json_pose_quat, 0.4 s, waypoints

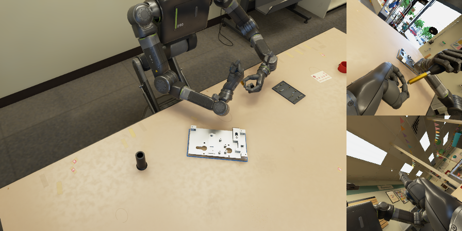R 373 41 248, -87 31 38, 49 69 54, 0, tips 67 94 79, 21 47 84, 5 42 81, -12 38 77, -29 48 78. L 421 118 83, -34 -93 -16, -94 32 15, 0, tips 18 -38 106, 19 -52 108, 6 -44 69, -10 -41 62, -21 -40 56. Base. Camera 1072 -720 1057, -54 35 -77, 54 84 0
{"right": {"position": [0.373, 0.041, 0.248], "rotation": [0.736, 0.076, -0.551, -0.386], "gripper": 0.000, "thumb": [0.067, 0.094, 0.079], "index": [0.021, 0.047, 0.084], "middle": [0.005, 0.042, 0.081], "ring": [-0.012, 0.038, 0.077], "little": [-0.029, 0.048, 0.078]}, "left": {"position": [0.421, 0.118, 0.083], "rotation": [0.558, 0.481, -0.589, 0.332], "gripper": 0.000, "thumb": [0.018, -0.038, 0.106], "index": [0.019, -0.052, 0.108], "middle": [0.006, -0.044, 0.069], "ring": [-0.010, -0.041, 0.062], "little": [-0.021, -0.040, 0.056]}, "base": [0.000, 0.000, 0.000]}

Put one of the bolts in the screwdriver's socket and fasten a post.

{"right": {"rotation": [0.735, 0.077, -0.552, -0.386], "thumb": [0.064, 0.096, 0.080], "index": [0.022, 0.047, 0.079], "middle": [0.005, 0.042, 0.075], "ring": [-0.012, 0.038, 0.073], "little": [-0.029, 0.048, 0.077]}, "left": {"position": [0.421, 0.118, 0.085], "rotation": [0.535, 0.493, -0.614, 0.307], "thumb": [0.018, -0.041, 0.105], "index": [0.020, -0.049, 0.106]}}
